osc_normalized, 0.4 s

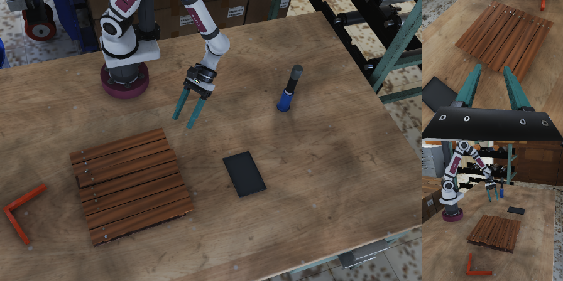R 329 115 166, 45 -54 -71, -84 -53 -13, 45. Camera 1003 -117 1210, -47 24 -85, 32 94 8

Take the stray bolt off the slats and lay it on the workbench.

[-0.083, -0.445, -0.107, 0.248, 0.034, -0.678, 0.09]
